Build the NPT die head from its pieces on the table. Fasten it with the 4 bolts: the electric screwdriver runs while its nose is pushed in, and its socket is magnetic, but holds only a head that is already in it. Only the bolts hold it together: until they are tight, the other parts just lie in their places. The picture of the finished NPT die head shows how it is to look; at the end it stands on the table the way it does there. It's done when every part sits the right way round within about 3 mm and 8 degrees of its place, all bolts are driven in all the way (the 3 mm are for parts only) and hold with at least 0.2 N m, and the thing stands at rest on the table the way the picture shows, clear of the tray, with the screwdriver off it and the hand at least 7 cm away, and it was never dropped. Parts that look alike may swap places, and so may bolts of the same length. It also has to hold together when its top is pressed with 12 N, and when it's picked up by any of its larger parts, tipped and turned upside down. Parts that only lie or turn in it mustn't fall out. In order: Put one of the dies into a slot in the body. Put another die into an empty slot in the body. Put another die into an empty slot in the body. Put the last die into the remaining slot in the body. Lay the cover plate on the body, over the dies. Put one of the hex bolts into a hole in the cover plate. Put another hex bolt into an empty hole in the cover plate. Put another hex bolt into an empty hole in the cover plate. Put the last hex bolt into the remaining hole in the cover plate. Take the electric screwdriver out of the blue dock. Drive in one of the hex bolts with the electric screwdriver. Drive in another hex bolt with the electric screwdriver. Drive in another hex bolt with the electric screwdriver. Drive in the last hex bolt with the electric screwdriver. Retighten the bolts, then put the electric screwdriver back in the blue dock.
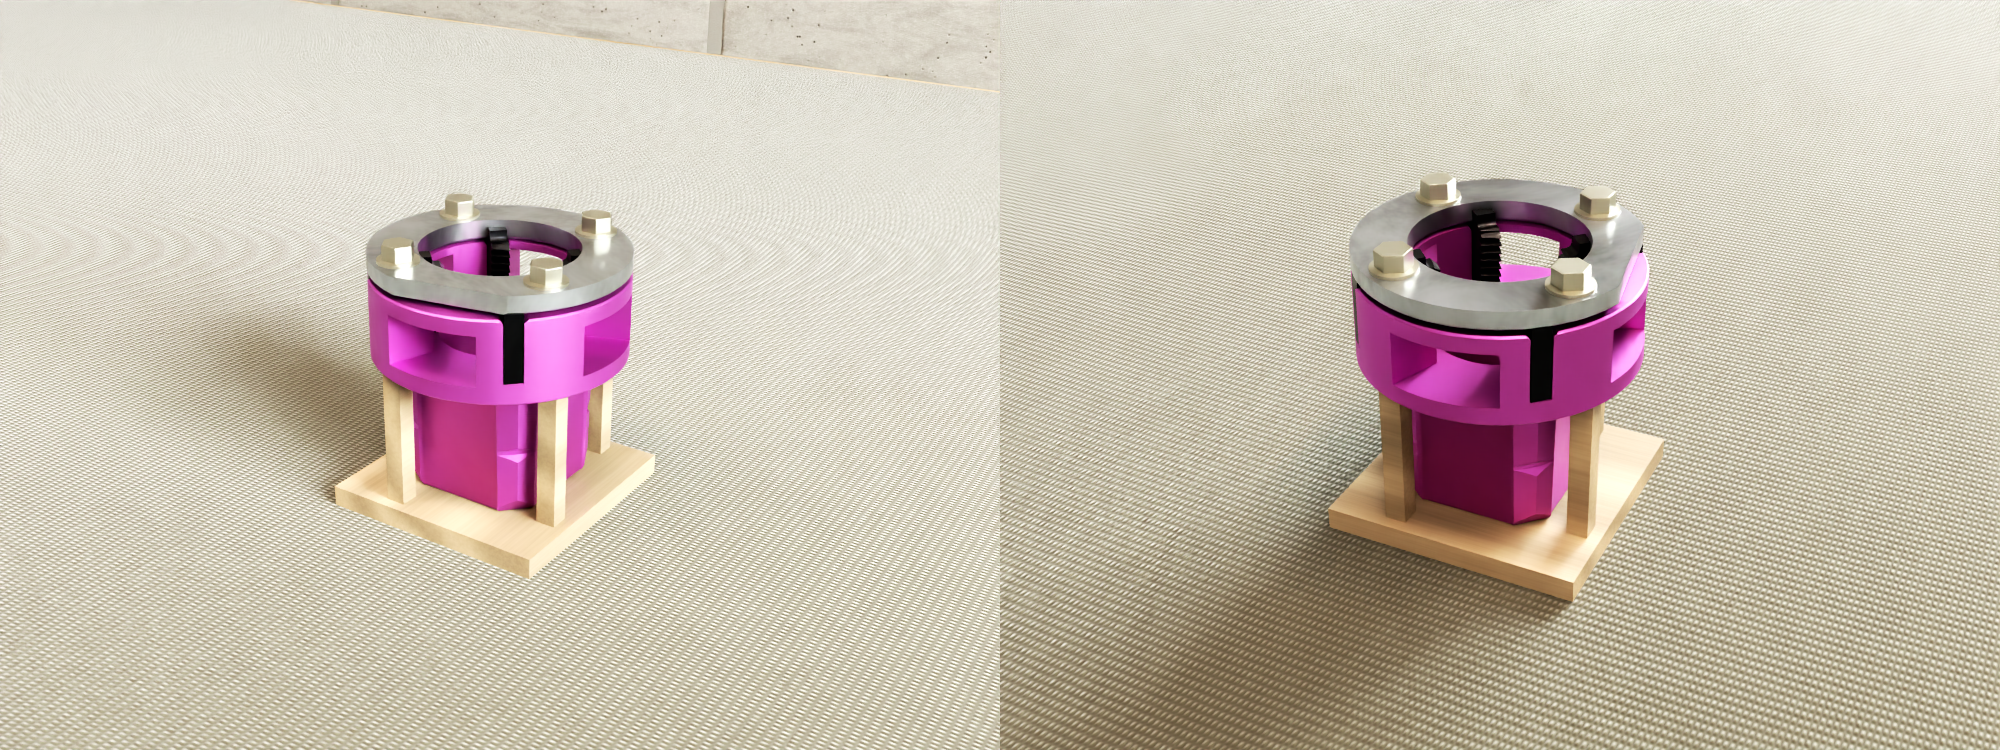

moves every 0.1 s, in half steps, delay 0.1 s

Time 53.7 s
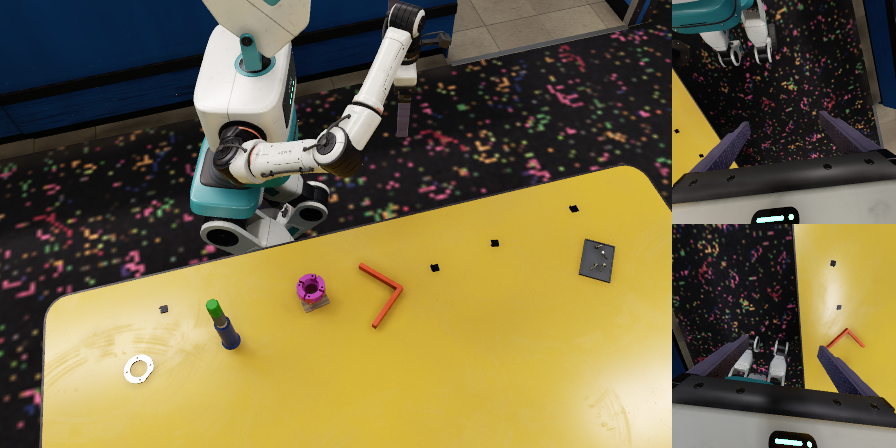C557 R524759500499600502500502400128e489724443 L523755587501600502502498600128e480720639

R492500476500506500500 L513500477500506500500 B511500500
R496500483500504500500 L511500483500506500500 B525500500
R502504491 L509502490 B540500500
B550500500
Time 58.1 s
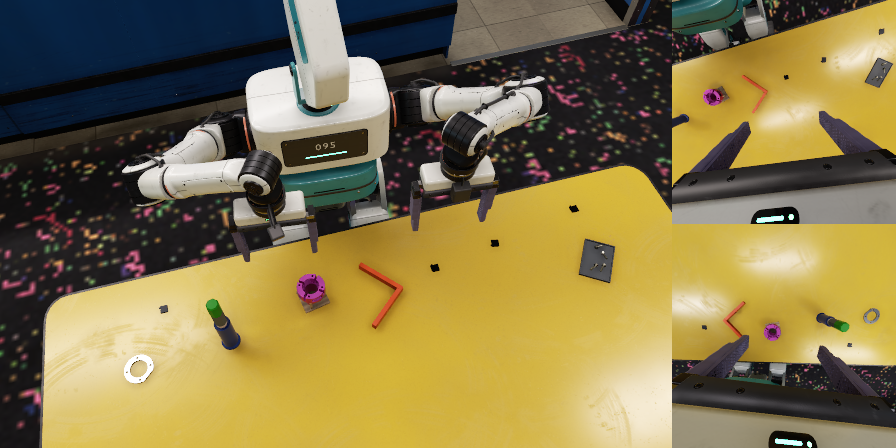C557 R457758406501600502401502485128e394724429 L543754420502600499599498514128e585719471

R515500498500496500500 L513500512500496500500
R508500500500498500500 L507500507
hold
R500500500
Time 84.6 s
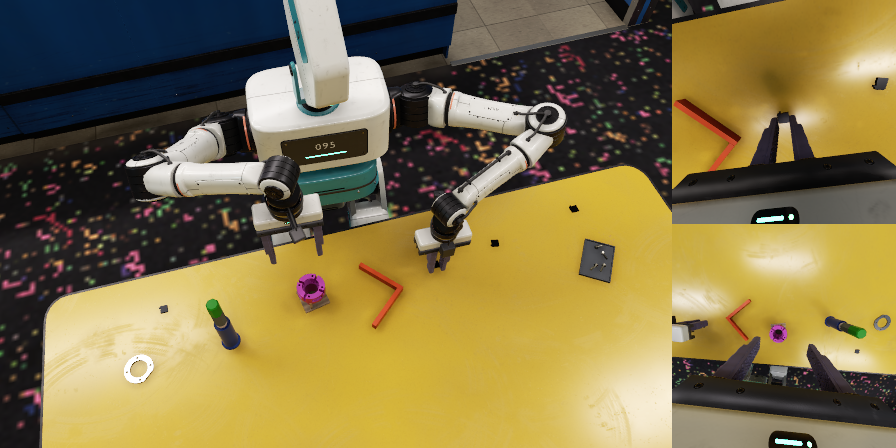C557 R465768410501600501402501479078e395721430 L546837437500600499597501524020e606752482

R540584539501492499466 L446470488496464534500
R540582539500492500500e519518485 L434480486498456544500
R537574537500492500500 L431482486501454550500e513516539
R531564531501494499500e522528479 L429480486504454552500
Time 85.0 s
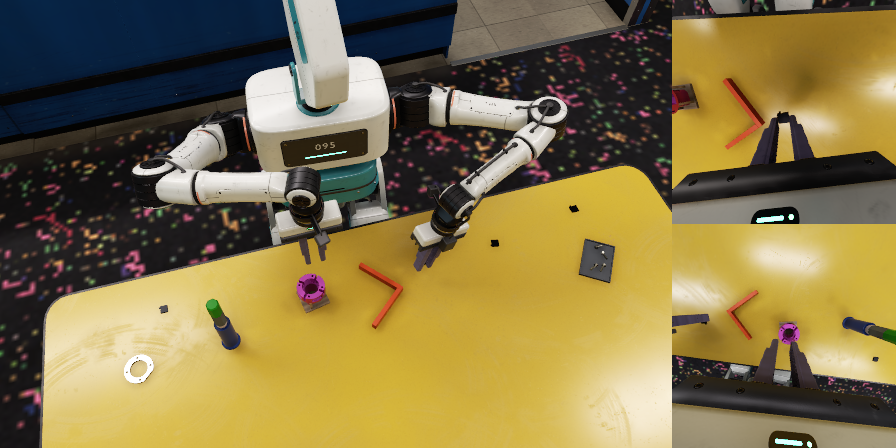C557 R473786418501600501404501473022e399724427 L534829434476597493585524547020e608754488

R522552520500494497500 L426478486508454553500
R516540512 L424478487512456555500
R510526507 L423478489515458557500
R504516501 L426480489519462559500
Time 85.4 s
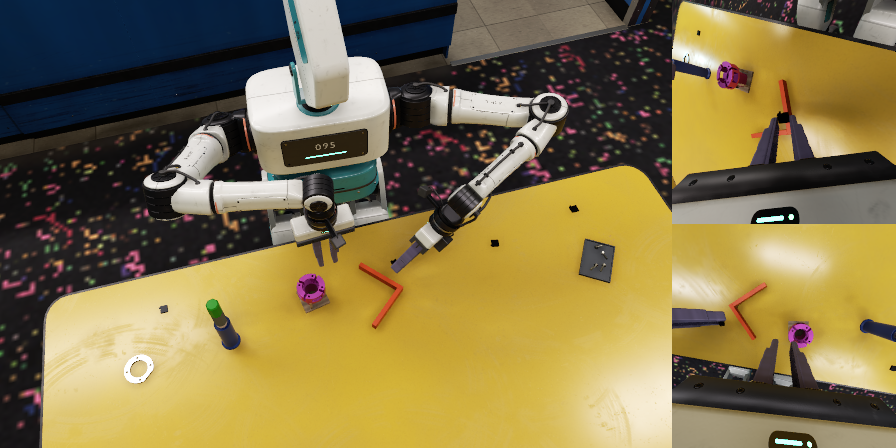C557 R479798423502600501405502469022e403729423 L517824431444581484548547574020e610758495

R500508500 L430478487522466559500
L434474483524470560500
R500500500 L434474483526474560500
L436478481529478560500
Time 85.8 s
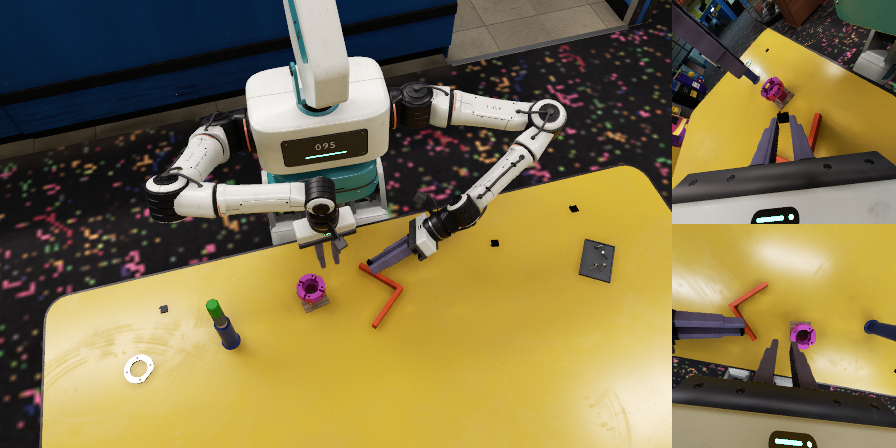C557 R479801423502600501405502469022e403730423 L501818428419553478504544589020e610764495

L441478484528484553500
L449478488525488547500
L452480491523490543500
L452482491520492540500
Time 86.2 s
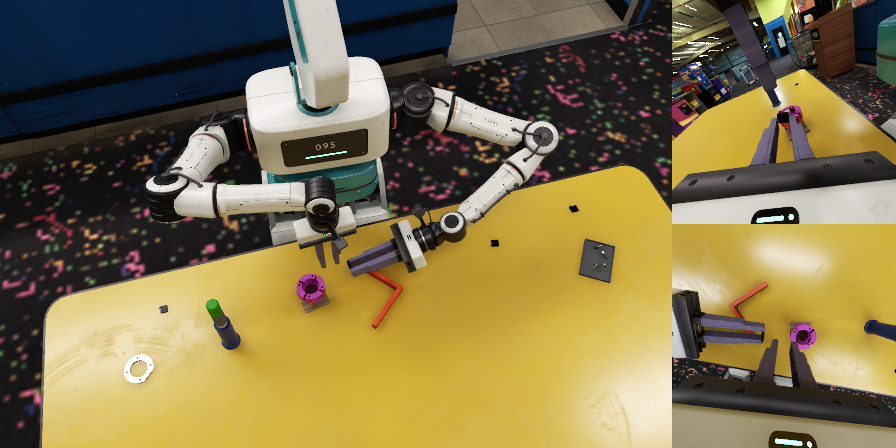C557 R479801423502600501405502469022e403730423 L488813425406523474479520596020e608778491

L456484492517496535500
L467490491512498522500
L479494494506498511500
L486496498
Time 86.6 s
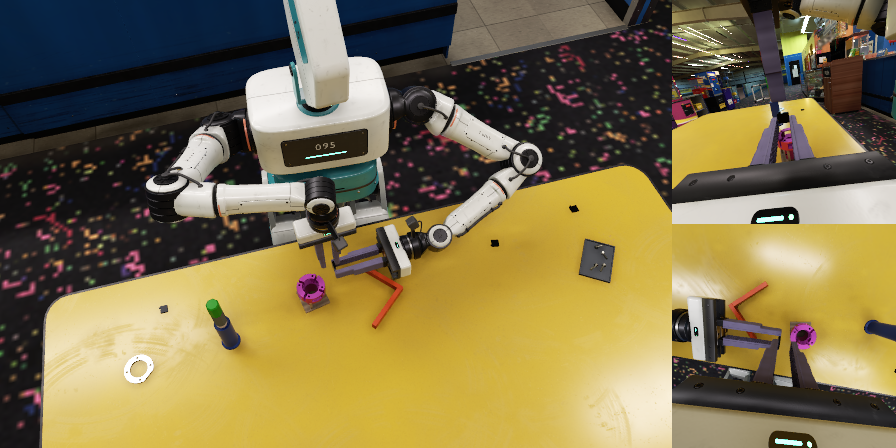C557 R479801423502600501405502469022e403730423 L479809422404503473473501596020e602795490

Le493512502
L496500502
hold
hold
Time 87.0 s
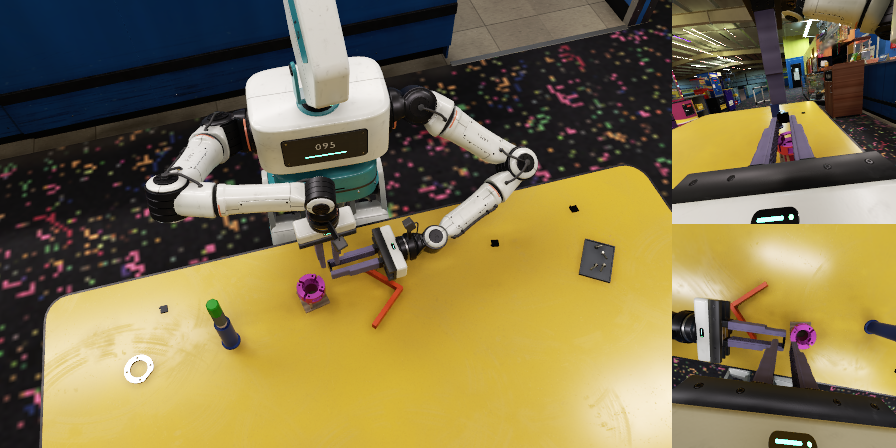C557 R479801423502600501405502469022e403730423 L477809422404501472472500596020e600798490

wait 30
R500502500
R499506501
R500512503501500501500
R500516503
